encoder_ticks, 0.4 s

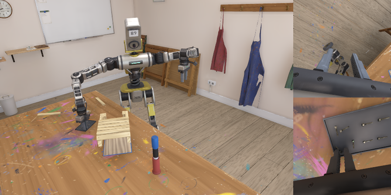R joints 64 67 -83 76 -96 71 -50, 443 -462 20, 0 0 -100, -86 51 0, 11. L joints 114 72 -97 111 -77 102 -96, 380 332 283, 0 0 -100, 69 -72 0, 46. Torso joints 388. Base. Camera 1863 -213 868, -90 15 -42, 19 98 -6
2775,2808,1102,2914,957,2854,1480,11,3349,2863,943,3312,1175,3210,959,46,388,0,0,2048

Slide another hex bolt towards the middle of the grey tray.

2773,2803,1102,2906,957,2851,1477,11,3349,2863,943,3312,1175,3210,959,46,388,0,0,2048
